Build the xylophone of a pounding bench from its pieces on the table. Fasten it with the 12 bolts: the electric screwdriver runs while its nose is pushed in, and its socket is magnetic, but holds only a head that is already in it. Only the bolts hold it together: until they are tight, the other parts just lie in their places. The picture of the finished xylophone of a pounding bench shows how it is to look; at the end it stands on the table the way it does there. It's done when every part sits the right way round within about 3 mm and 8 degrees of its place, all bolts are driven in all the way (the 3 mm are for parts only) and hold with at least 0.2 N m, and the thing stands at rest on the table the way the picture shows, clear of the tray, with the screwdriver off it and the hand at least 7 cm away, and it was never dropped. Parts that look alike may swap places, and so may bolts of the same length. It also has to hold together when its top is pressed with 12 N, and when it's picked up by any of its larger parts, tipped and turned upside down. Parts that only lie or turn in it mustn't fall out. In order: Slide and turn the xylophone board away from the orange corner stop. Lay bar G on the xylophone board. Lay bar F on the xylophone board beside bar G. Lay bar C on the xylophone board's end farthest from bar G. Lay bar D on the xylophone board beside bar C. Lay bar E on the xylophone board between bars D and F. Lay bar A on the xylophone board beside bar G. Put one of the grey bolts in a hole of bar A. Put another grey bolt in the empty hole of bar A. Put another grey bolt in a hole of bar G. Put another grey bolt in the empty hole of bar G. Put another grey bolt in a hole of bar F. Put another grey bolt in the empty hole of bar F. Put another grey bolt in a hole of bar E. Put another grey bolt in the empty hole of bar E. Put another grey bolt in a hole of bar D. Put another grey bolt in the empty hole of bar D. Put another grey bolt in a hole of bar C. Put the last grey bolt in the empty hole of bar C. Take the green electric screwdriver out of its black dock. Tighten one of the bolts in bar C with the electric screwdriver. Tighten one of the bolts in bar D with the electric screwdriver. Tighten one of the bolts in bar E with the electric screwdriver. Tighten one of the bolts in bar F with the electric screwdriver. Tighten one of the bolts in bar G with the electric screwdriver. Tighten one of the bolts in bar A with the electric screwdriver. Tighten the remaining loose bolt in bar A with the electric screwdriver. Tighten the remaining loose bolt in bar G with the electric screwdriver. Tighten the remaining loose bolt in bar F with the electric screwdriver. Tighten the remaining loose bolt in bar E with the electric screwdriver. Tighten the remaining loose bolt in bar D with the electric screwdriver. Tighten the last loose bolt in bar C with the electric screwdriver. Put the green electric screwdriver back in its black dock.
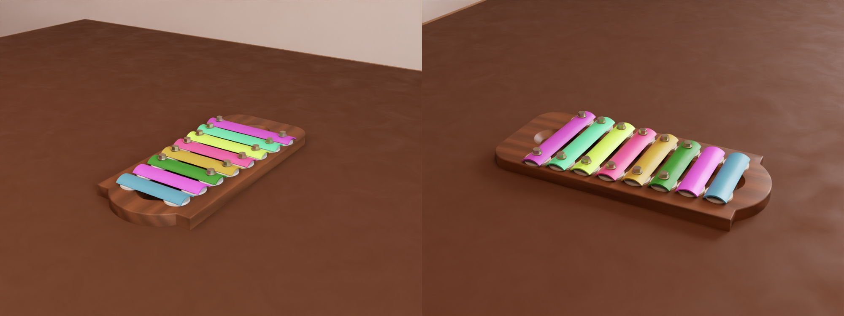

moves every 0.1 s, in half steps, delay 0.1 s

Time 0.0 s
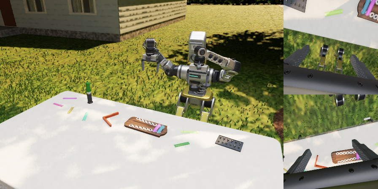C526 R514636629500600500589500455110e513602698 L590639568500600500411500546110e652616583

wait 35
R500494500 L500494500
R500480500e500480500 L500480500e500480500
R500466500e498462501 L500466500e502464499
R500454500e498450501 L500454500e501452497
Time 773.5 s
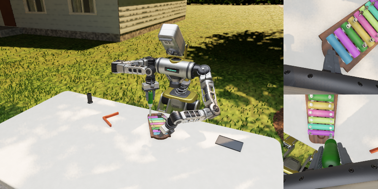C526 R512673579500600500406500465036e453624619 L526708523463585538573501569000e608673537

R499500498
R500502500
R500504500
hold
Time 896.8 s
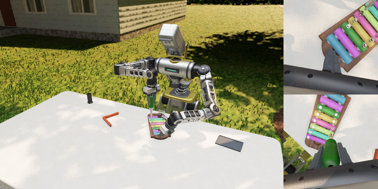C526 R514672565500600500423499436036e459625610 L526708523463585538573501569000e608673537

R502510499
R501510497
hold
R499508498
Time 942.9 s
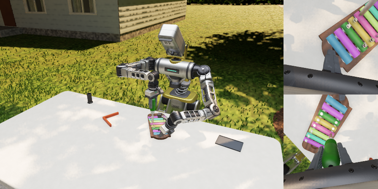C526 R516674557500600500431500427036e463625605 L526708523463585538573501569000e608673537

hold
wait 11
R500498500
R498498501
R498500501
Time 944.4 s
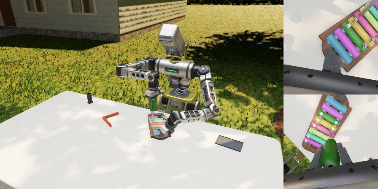C526 R516674557500600500431500427036e463625606 L526708523463585538573501569000e608673537

R500502500
R500502500
hold
hold
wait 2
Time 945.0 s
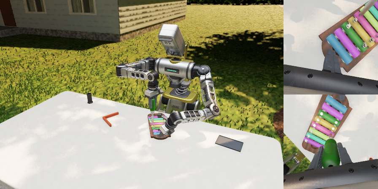C526 R516674558500600500431500427036e463626606 L526708523463585538573501569000e608673537

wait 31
R500498500
R498496501
R497496499
hold
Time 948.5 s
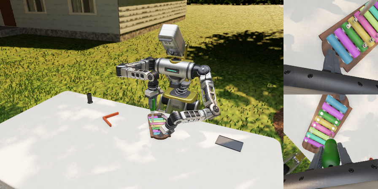C526 R515674558500600500431500427036e462626606 L526708523463585538573501569000e608673537

R499500498
R499502498
R499504498
hold
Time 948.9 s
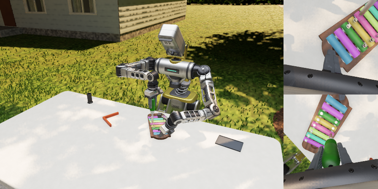C526 R515674558500600500431500427036e462626606 L526708523463585538573501569000e608673537

hold
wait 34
R499504498
R500506500
R498510501
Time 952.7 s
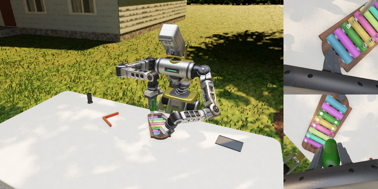C526 R515674558500600500431500427036e462626606 L526708523463585538573501569000e608673537

R498512501
R500512500
R502514499501498502500
hold
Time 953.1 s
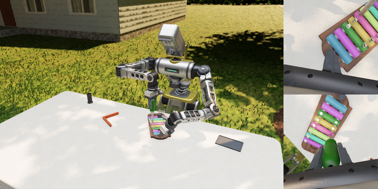C526 R515675558500600499431500427036e462626606 L526708523463585538573501569000e608673537

R499514498
R497514499
R498516501
hold
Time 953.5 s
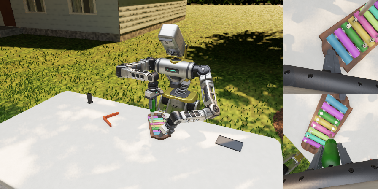C526 R515675558500600500432500427036e462626606 L526708523463585538573501569000e608673537

hold
R497516499
R497518499
hold
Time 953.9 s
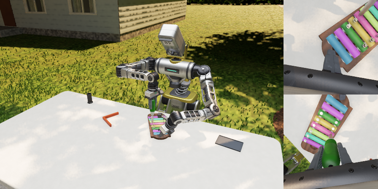C526 R515676558500600500432500427036e462627606 L526708523463585538573501569000e608673537

hold
R497518499
hold
R497518499
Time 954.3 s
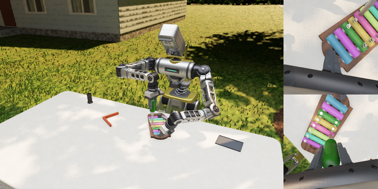C526 R515676558500600500432500427036e462627606 L526708523463585538573501569000e608673537

hold
hold
hold
hold
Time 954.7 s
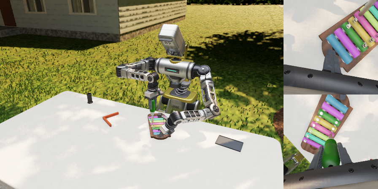C526 R515676558500600500432500427036e462627606 L526708523463585538573501569000e608673537

hold
hold
hold
hold
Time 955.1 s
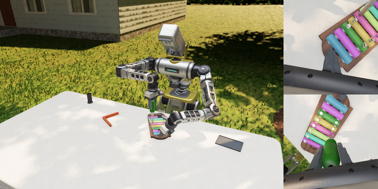C526 R515677558500600500432500427036e462627606 L526708523463585538573501569000e608673537

hold
hold
hold
hold
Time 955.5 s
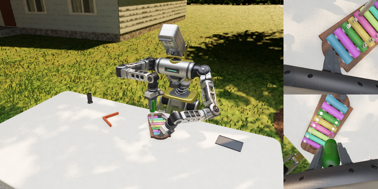C526 R515677558500600500432500427036e462627606 L526708523463585538573501569000e608673537

hold
hold
hold
hold
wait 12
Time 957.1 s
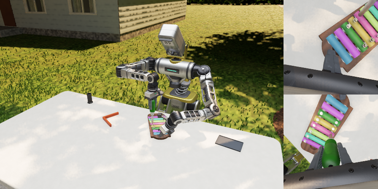C526 R515677558500600500432500427036e462627606 L526708523463585538573501569000e608673537

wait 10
R497512499
R498504501
R498494501
R497480499
R499470498
R499458498
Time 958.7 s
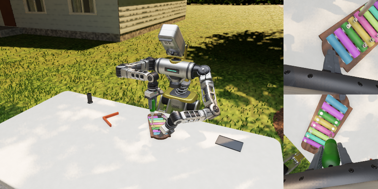C526 R515674558500600500432500427036e462625606 L526708523463585538573501569000e608673537

R501464497
R501474497
R500484500
R500492500
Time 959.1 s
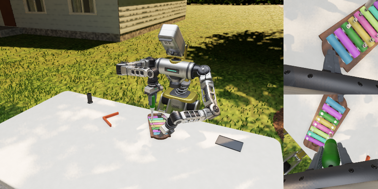C526 R515667557500600500432500427036e463622606 L526708523463585538573501569000e608673537

hold
hold
hold
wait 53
R501500497500504500500
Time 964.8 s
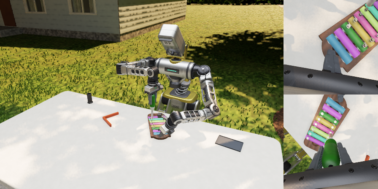C526 R515667557500600500432500427036e463622606 L526708523463585538573501569000e608673537

R502500496500512500500
R505504490500530500500
R507508481500554500500
R507510474500570500500
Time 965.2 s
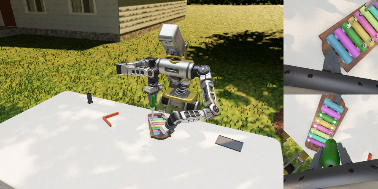C526 R516668556500600500420500440036e465622604 L526708523463585538573501569000e608673537

R508508471499576498500
R506506477499562498500
R503504486500538500500
R501502494500518500500
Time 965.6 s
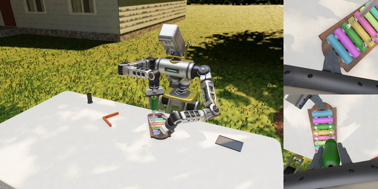C526 R517670551500600500401500485036e467622602 L526708523463585538573501569000e608673537

R501500497500506500500
hold
hold
hold
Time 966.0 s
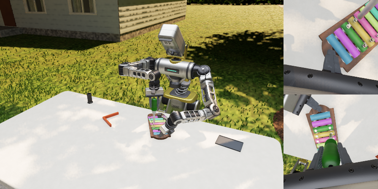C526 R518670550500600500401500490036e468622602 L526708523463585538573501569000e608673537

hold
hold
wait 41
R499502498
R497510499
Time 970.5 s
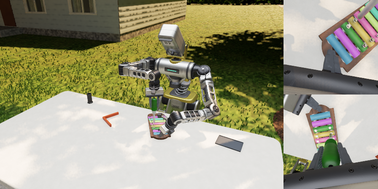C526 R517670550500600500401500489036e468622602 L526708523463585538573501569000e608673537

R497512499
R499510498
R499506498
R500504500
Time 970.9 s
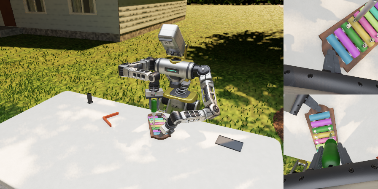C526 R517673550500600500401500490036e467624602 L526708523463585538573501569000e608673537

R498504501
hold
R499502498
R500502500
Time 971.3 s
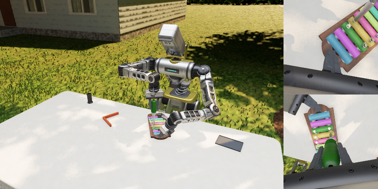C526 R517674550500600500401500490036e467624602 L526708523463585538573501569000e608673537

hold
hold
R498502501
R496502500
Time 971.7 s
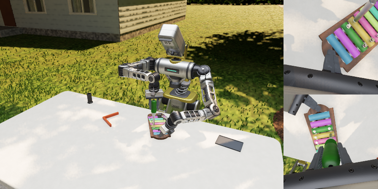C526 R517674550500600499401500489036e467624602 L526708523463585538573501569000e608673537

hold
R494500499
hold
hold
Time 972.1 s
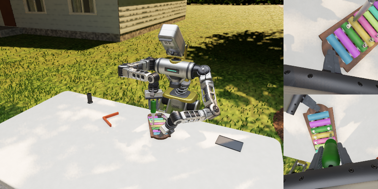C526 R516674550500600500401500490036e466624602 L526708523463585538573501569000e608673537

hold
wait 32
R500500500
R500502500
hold
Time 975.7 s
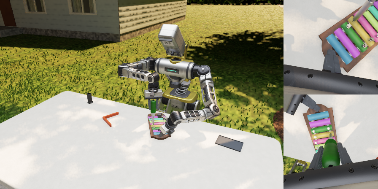C526 R516674550500600500401500489036e466625602 L526708523463585538573501569000e608673537

hold
R500500500
hold
hold
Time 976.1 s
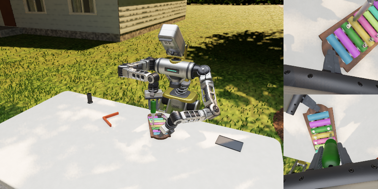C526 R516674550500600500401500490036e466625602 L526708523463585538573501569000e608673537

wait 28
R500502500
R502504499
R502508499
R500510500
R500510500
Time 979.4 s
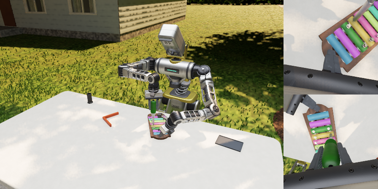C526 R516675550500600500401500490036e467625602 L526708523463585538573501569000e608673537

R498512501
R498514501
hold
R500512500
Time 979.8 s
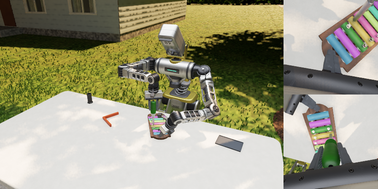C526 R516675551500600499401500489036e466625603 L526708523463585538573501569000e608673537

R500514500
hold
R497514499
R497516499
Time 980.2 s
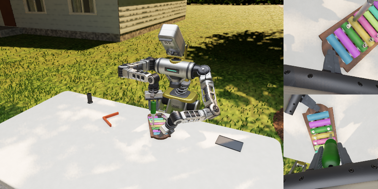C526 R516676551500600499401500489036e466625602 L526708523463585538573501569000e608673537

hold
R500516500
hold
R500516500
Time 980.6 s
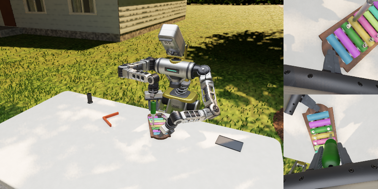C526 R516676550500600499401500490036e466626602 L526708523463585538573501569000e608673537

R500518500
hold
hold
R498518501
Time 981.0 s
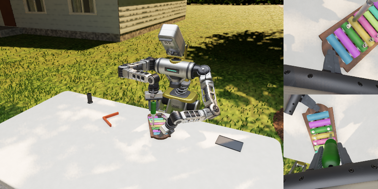C526 R516676550500600499401500489036e466626602 L526708523463585538573501569000e608673537

hold
hold
hold
hold
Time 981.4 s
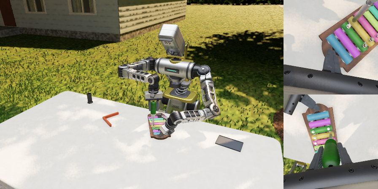C526 R516676551500600499401500489036e466626602 L526708523463585538573501569000e608673537

hold
hold
hold
hold
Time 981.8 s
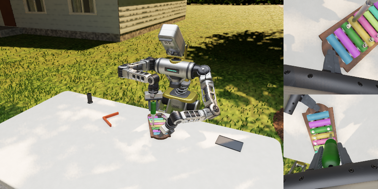C526 R516677551500600499401500489036e466626603 L526708523463585538573501569000e608673537

hold
hold
hold
hold
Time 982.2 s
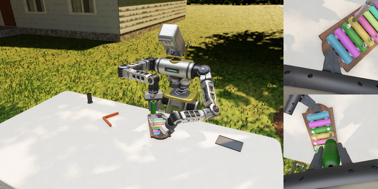C526 R516677551500600499401500489036e466626603 L526708523463585538573501569000e608673537

hold
hold
hold
hold
